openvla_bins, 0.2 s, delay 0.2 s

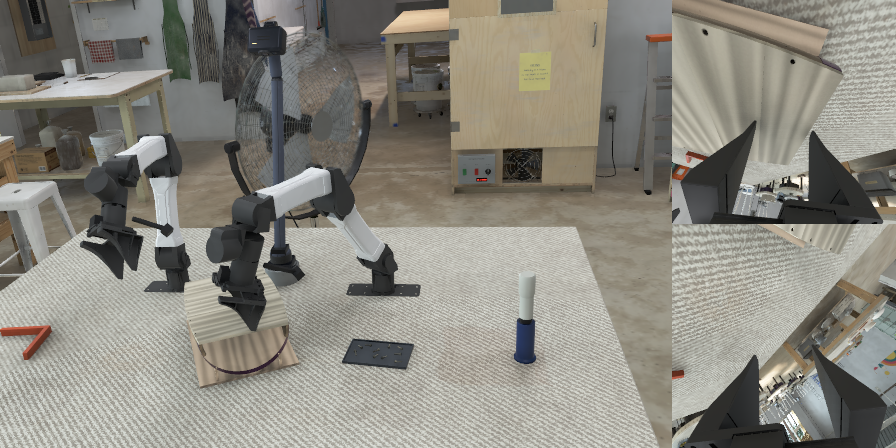R -480 106 1519, 5 92 -39, 66 -33 -68, 69. L -189 209 1469, -26 92 30, 30 37 -88, 69. Camera 852, -8 -92 -37

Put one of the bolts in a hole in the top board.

128 128 128 128 128 128 234 128 128 128 128 128 128 255
